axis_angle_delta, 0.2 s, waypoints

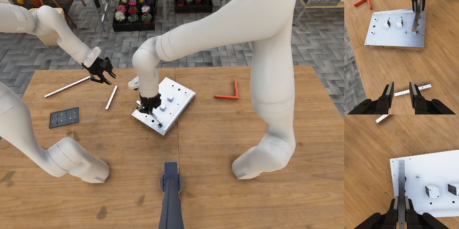R 305 93 145, -1 11 -99, 73 -68 -8, 10. L 462 286 187, 0 -39 -92, -86 47 -20, 32. Camera -94 -2 808, 49 -1 -87, -2 -100 0

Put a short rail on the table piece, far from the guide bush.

right position: -1.8 1.5 -2.9; rotation: -0.64 -0.11 0.76 7.9; gripper: 0.0
left position: 1.2 4.5 -2.5; rotation: 0.37 0.31 0.88 12.5
